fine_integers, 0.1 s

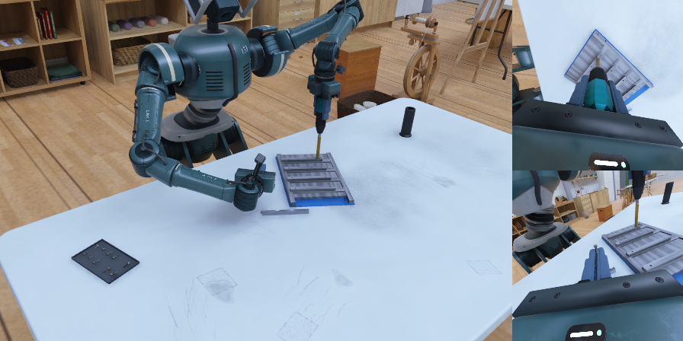R 392 -72 854, -64 76 -13, 77 64 1, 2. L 358 204 952, 1 1 -100, 99 -11 1, 34. Base. Camera 1356 -873 1575, -67 54 -50, 62 79 3
39210,-7233,85372,-7270,-15855,-6597,185,35806,20356,95221,-23367,-20990,-156,3375,0,0,0

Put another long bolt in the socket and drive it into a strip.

39216,-7222,85383,-7271,-15857,-6594,0,35674,20314,95441,-23380,-20964,-78,32,-7,7,1
